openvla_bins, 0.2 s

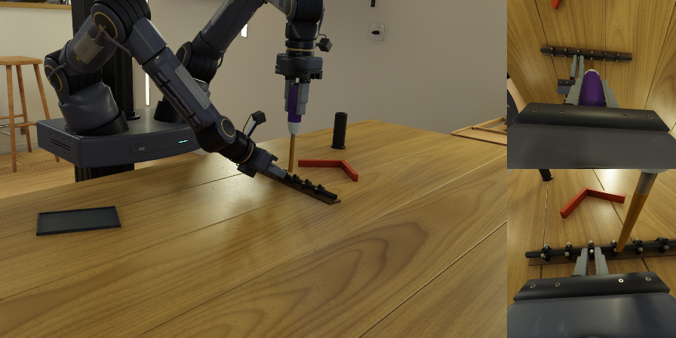R 62 9 1225, 65 38 65, 60 27 -76, 11. L 97 -143 1138, -6 95 30, 60 28 -75, 31. Base. Camera 397, 5 -95 -30

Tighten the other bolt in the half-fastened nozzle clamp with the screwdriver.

128 128 128 129 128 127 19 128 128 128 128 128 128 0 128 128 128
